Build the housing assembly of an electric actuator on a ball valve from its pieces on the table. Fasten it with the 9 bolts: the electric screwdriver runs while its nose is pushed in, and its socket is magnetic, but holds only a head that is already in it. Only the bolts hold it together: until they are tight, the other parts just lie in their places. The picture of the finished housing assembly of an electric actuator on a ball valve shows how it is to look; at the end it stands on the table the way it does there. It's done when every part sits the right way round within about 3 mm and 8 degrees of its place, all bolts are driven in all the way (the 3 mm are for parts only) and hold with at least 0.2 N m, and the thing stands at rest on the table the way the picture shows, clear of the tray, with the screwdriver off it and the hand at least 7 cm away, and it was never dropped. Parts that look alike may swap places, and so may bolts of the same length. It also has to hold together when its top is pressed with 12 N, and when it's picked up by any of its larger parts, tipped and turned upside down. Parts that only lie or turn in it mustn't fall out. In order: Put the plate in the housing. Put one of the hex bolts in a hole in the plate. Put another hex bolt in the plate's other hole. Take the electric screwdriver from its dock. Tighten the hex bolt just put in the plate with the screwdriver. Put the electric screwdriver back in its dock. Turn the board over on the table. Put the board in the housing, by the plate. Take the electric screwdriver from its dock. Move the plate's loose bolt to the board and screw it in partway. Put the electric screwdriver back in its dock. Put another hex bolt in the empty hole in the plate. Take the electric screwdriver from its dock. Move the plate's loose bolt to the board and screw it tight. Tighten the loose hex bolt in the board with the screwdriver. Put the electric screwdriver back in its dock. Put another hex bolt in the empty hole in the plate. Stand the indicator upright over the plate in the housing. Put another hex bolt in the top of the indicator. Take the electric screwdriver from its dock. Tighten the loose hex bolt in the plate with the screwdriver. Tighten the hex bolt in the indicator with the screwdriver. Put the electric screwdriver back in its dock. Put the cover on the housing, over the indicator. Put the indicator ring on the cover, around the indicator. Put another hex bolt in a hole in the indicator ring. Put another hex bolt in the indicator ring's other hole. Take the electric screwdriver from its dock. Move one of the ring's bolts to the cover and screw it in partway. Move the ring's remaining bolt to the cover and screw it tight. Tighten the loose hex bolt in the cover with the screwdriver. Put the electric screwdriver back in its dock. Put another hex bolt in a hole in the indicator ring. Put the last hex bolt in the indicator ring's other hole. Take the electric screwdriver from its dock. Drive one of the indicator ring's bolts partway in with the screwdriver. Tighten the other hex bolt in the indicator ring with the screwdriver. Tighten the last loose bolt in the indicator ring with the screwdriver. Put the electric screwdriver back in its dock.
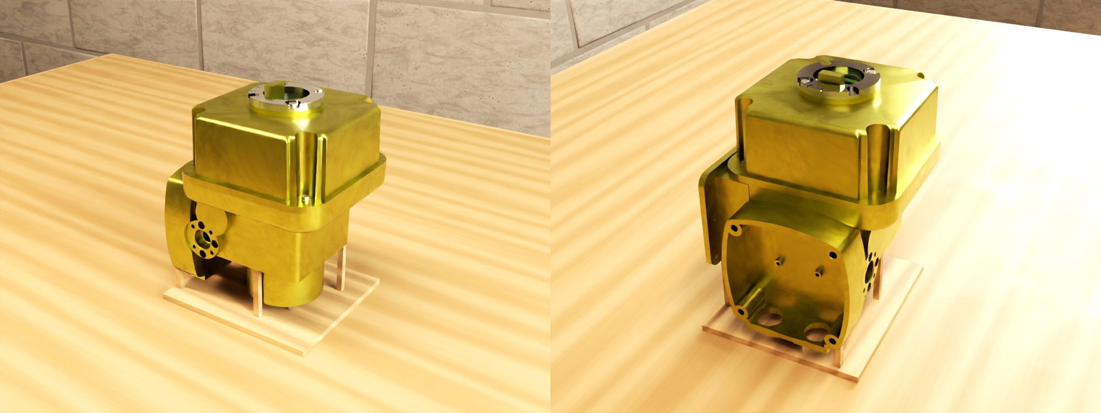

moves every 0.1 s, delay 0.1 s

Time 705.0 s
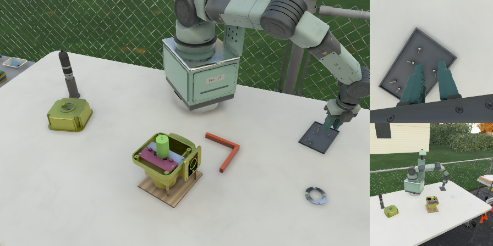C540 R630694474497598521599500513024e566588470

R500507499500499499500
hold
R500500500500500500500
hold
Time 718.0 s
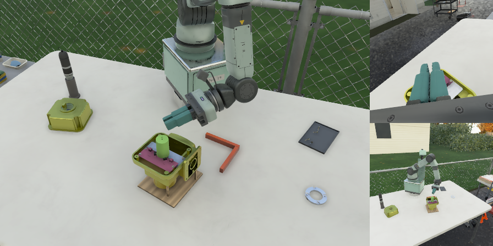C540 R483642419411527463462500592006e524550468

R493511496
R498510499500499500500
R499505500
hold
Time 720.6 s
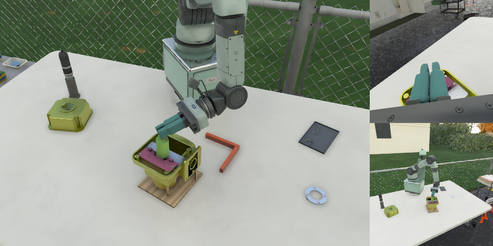C540 R479647417413527459458500591006e522554465

hold
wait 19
R500502500
R501503500
R501503500
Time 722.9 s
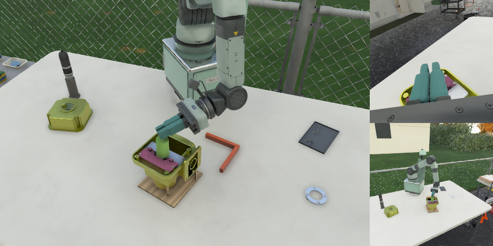C540 R479648417413527459458500591006e522554465

hold
hold
hold
R499501500
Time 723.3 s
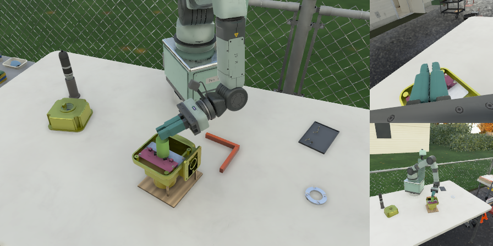C540 R480649417413527459458500591006e523555464

hold
hold
R499501499
hold
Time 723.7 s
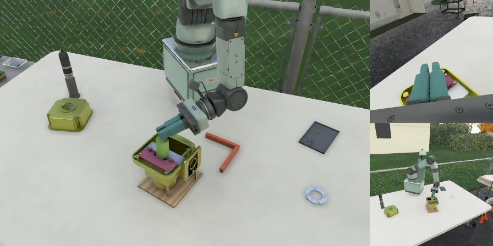C540 R480649417413527459458500591006e523555464

hold
R499501500499500502500
R500501500498500504500
R500501500498500505500
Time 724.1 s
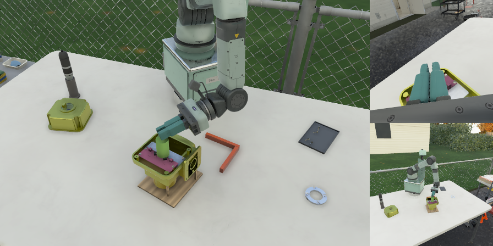C540 R480649417412525459458500591006e523556464

R500500500498500505500
R500500500497500505500
R500499500497500505500
hold
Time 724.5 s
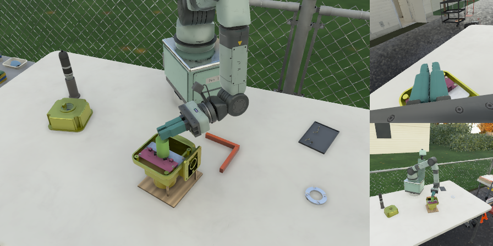C540 R480649417411517458458500591006e526559462

hold
hold
hold
hold
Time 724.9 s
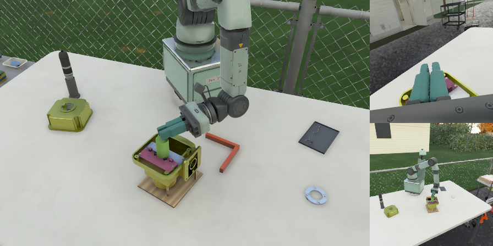C540 R480648417410515458458500591006e527561462

hold
hold
R499500500500500500514
R499500500500500501504
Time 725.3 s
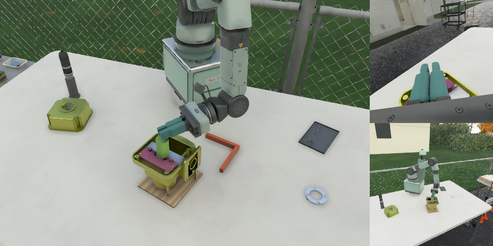C540 R480648417411515458458500591006e527561462

hold
hold
hold
hold
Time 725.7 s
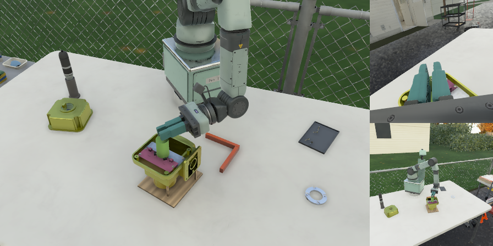C540 R480648417410515458458500591010e527561461

hold
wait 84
R500498500
R500493500
R499486501500501499505
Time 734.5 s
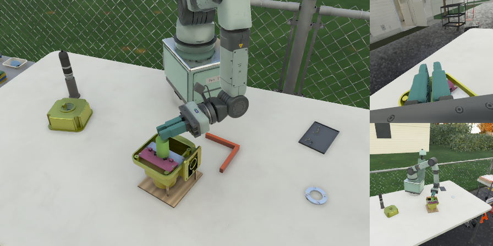C540 R480648417410515458458500591010e527561462

R497478503501503497500
R493472509502507494500
R487472518504511491500
R479477528504514489504
